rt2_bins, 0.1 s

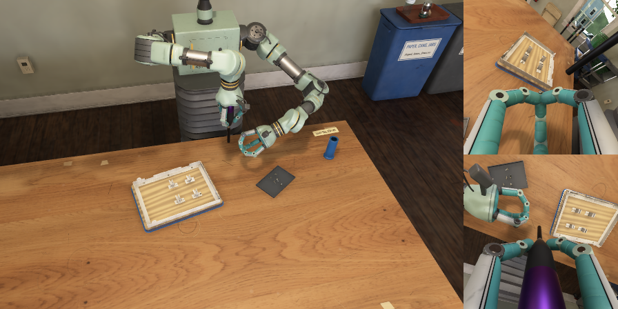R 499 10 297, 2 -2 -100, -5 -100 2, 24, tips 0 -22 144, 17 9 144, -17 9 144. L 513 58 144, 11 -91 -41, -35 -42 84, 0, tips 0 8 131, 6 -4 131, -7 -4 131. Base. Camera 1464 -190 1165, -67 15 -73, 20 98 2

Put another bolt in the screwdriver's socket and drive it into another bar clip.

0 128 128 128 128 128 128 239 128 128 128 128 128 128 128 128 128 127 120 129 117 102 122 255 128 128 128 128 128 128 128 128 128 128 128 128
